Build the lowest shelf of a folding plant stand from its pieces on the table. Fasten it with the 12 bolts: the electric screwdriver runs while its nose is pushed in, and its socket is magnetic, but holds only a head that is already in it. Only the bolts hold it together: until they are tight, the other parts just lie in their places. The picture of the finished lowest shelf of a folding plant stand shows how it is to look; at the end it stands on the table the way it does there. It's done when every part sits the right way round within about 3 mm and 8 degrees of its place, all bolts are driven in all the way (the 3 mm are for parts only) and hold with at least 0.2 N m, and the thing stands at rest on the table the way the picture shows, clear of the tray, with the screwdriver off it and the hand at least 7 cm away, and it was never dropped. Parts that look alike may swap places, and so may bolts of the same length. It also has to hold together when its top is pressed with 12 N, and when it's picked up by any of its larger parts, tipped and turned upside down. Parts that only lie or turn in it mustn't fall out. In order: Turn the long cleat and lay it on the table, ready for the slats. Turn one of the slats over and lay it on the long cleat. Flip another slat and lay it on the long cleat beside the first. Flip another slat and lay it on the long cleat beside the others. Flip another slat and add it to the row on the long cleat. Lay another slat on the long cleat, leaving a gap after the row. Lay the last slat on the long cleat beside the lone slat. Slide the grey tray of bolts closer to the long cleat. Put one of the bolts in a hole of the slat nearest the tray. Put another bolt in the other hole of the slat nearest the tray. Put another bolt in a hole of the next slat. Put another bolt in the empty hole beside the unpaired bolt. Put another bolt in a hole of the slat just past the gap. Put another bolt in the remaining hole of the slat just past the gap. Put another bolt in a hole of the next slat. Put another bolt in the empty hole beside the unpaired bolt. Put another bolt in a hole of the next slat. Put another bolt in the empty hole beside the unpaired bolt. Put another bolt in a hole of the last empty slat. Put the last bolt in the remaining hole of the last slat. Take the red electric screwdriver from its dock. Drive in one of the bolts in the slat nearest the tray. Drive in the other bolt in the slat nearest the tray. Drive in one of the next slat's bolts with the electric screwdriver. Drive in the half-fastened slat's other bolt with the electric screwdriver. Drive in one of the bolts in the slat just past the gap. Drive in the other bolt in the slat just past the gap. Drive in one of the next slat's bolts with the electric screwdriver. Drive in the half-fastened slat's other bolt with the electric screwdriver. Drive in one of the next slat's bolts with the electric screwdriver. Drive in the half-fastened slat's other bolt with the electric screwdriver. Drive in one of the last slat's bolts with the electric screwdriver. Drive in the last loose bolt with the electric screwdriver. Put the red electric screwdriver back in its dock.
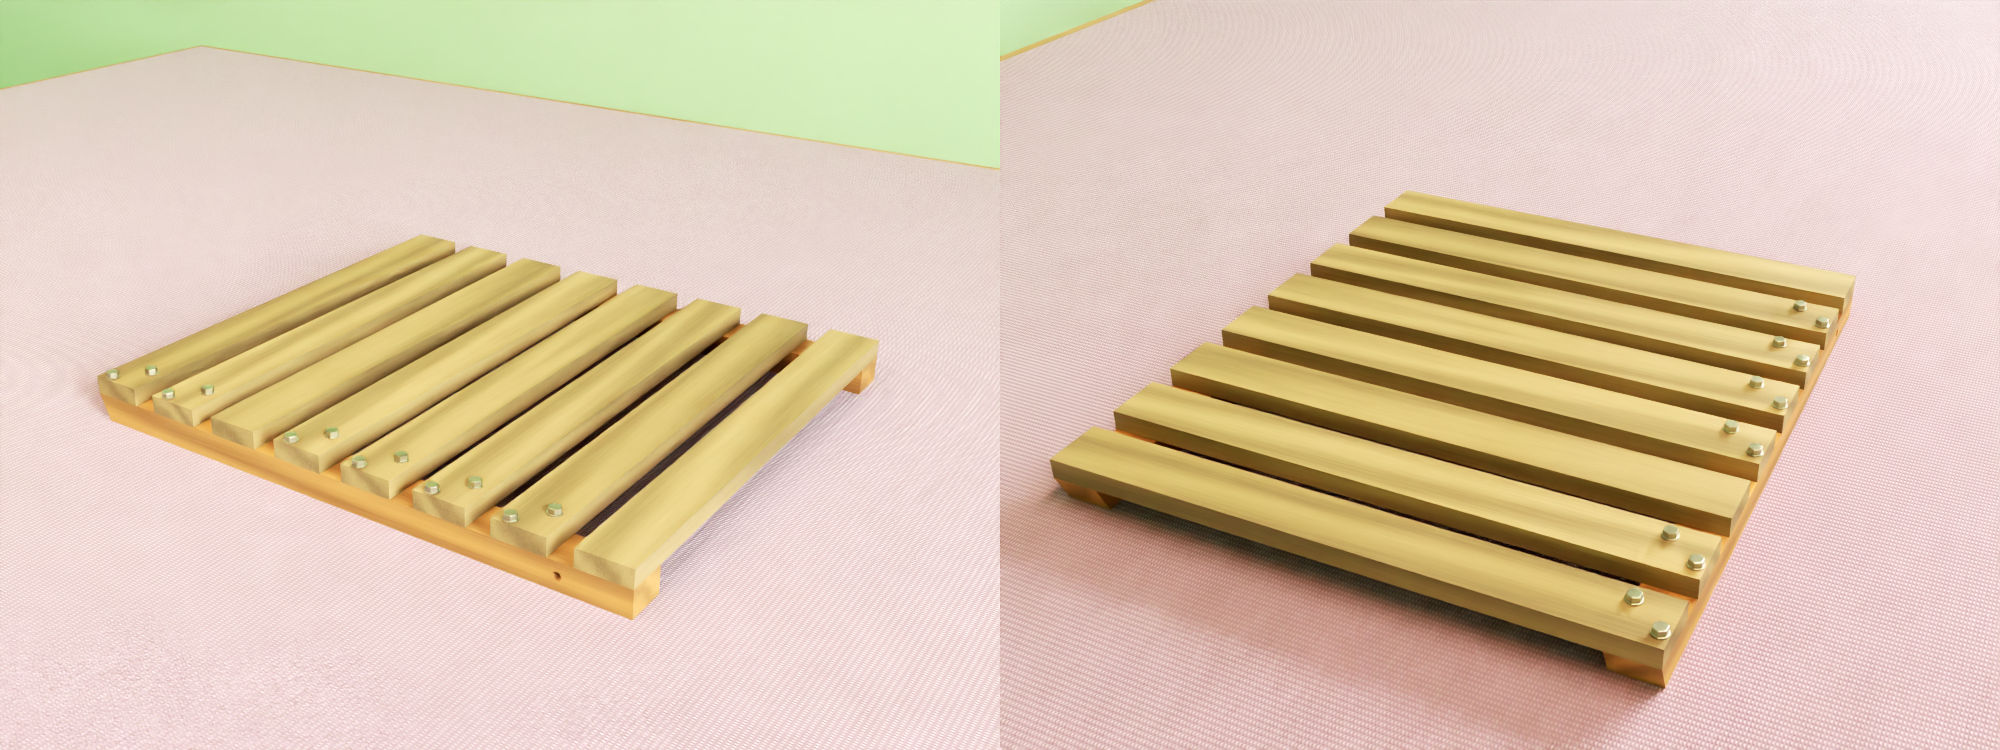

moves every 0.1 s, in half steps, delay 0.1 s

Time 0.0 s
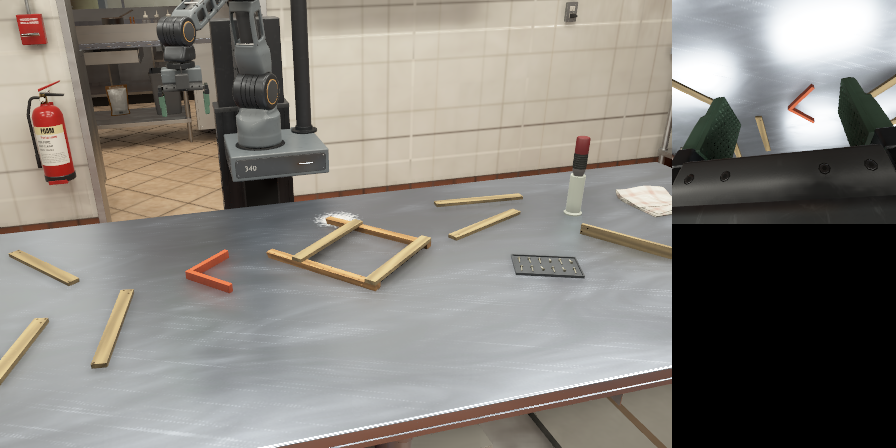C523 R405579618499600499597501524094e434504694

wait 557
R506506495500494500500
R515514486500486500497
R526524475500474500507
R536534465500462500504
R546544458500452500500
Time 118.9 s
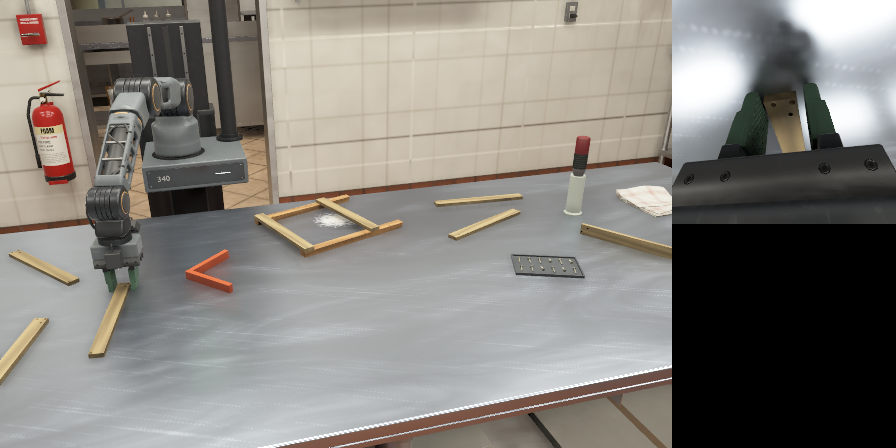C523 R380656534500600499599500513033e379566608

R500500500500500500497
hold
R500500500500500500497
hold
R500500500500500500497
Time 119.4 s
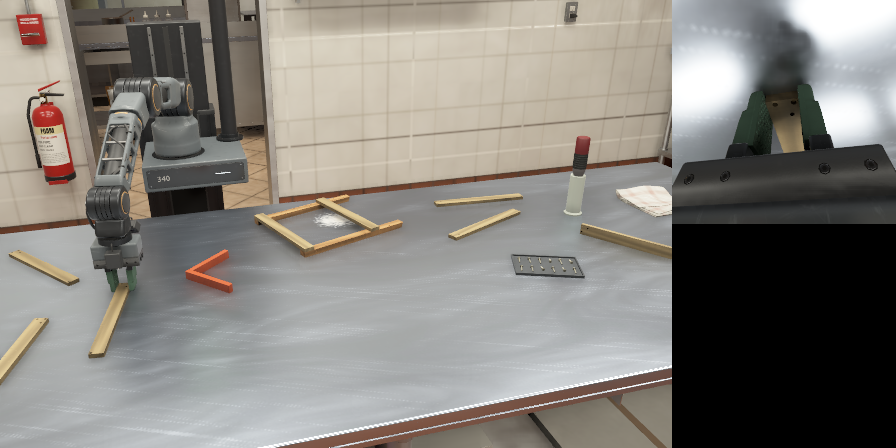C523 R380656534500600499599500513027e379566608

hold
R500500500500500500497
R500500500500500500497
R500500500500500500497
R500500500500500500497
R500500500500500500497
R500500500500500500497
R500500500500500500497
R500500500500500500497
R500500500500500500497
R500500500500500500497
R500500500500500500497
R500500500500500500497
R500500500500500500497
R500500500500500500497
R500500500500500500497
R500500500500500500497
R500500500500500500497
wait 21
R499492498
R499476498
R497452500500502500500
R499428506501504502500
R498408517508508501497
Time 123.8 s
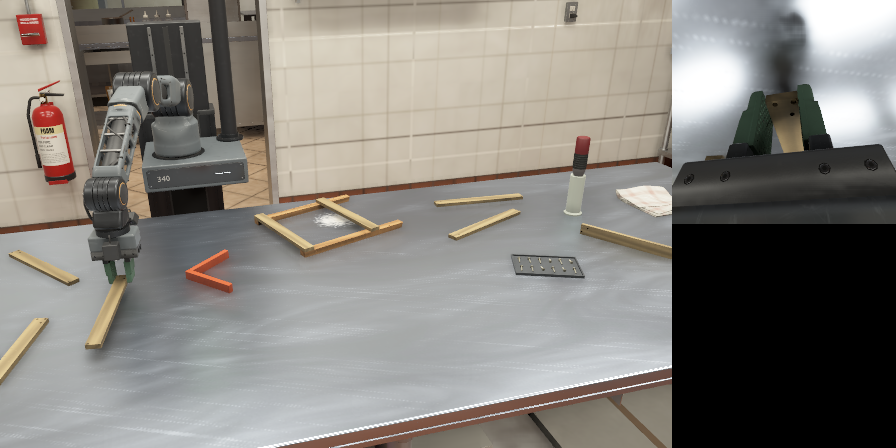C523 R380649534500600500599500512027e379563609

R499398531516516501500
R497396542520524500497
R500396546523526500497
R500398546524528499497
R500400546523528497497
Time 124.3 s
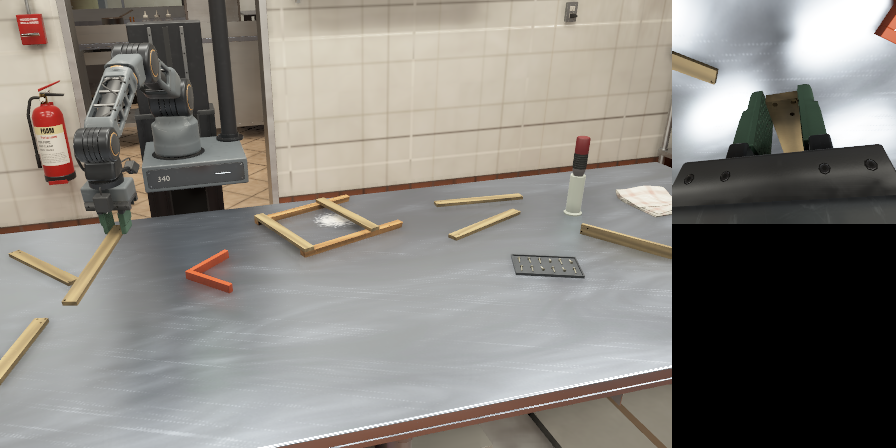C523 R380622543501599515600500495027e379547615

R497400548523528497497
R498400550526530495497
R501400550527532492500
R500400553530536490497
R500404553532540486497
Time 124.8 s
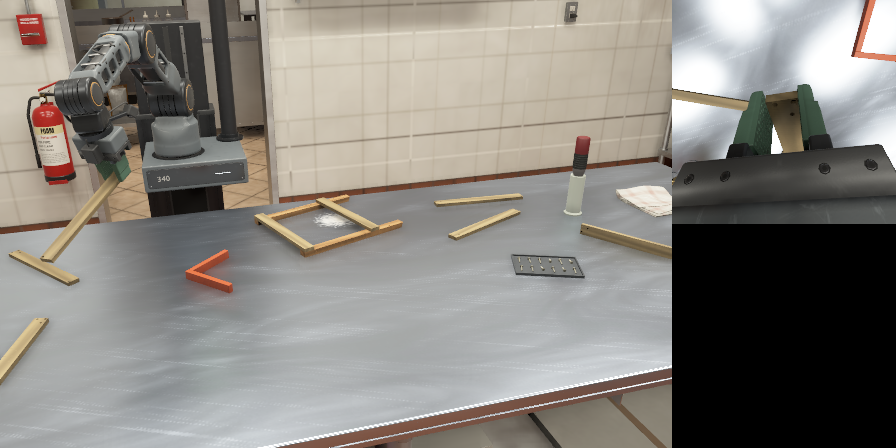C523 R380595556513593535594499467027e376536621

R502414552532542483500
R504430548533542480497
R506446544531544478497
R504462535529544475497
R503474530528544474497
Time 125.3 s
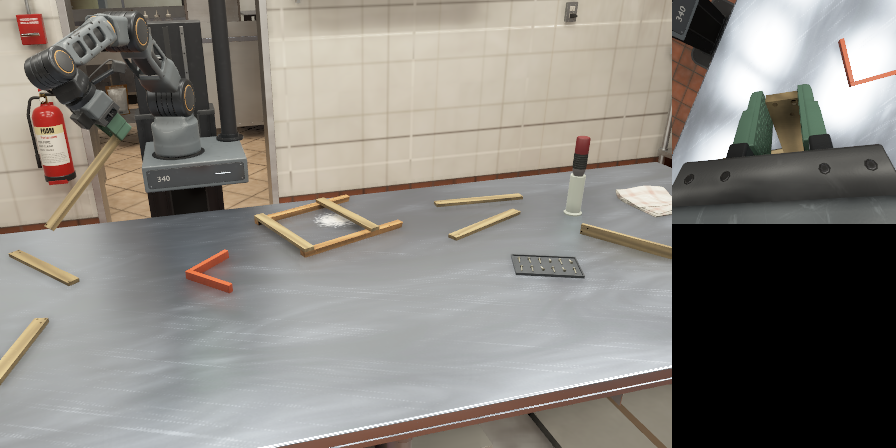C523 R381577568541578548577499436027e371529627

R503482528525544471500
R505486524521544469500
R503492520518544468500
R502496516516544468500
R501502512513544467500
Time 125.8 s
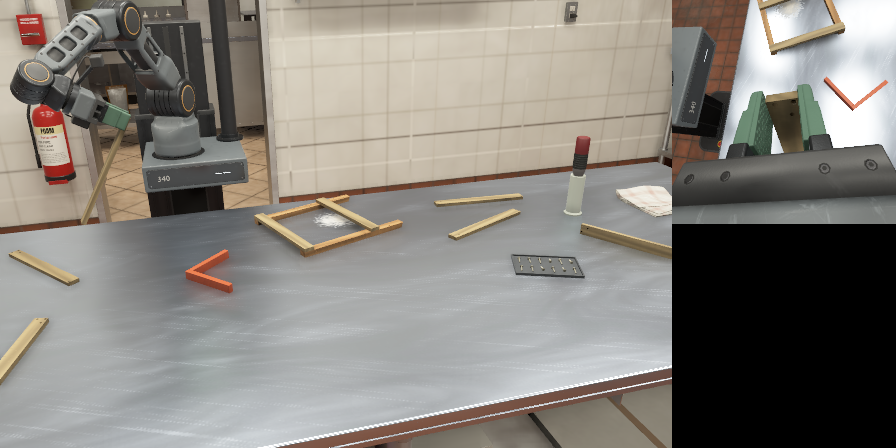C523 R382572575580548535540500408027e364523635

R502508509509542466500
R501516502508542464500
R499520496505544464500
R498526491502544463500
R496530488499544466500
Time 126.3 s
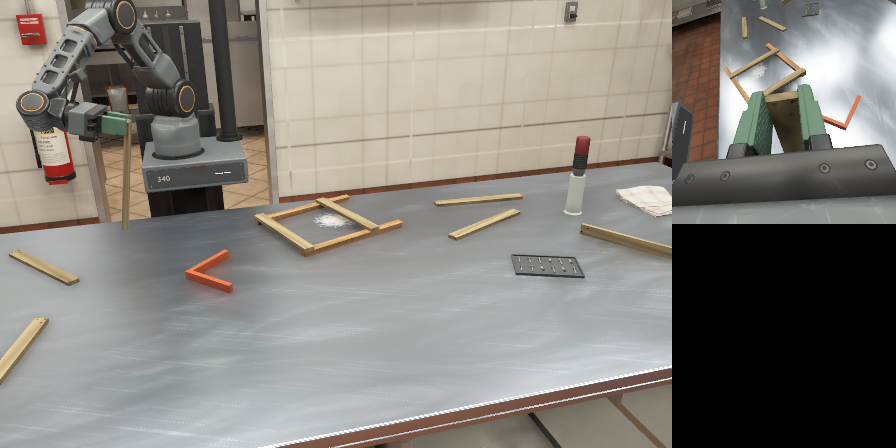C523 R383575576598519504504500400027e360520640

R495534481496542465500
R495538476493542465500
R495540474489544466500
R493540475487542467500
R494540479489536473500
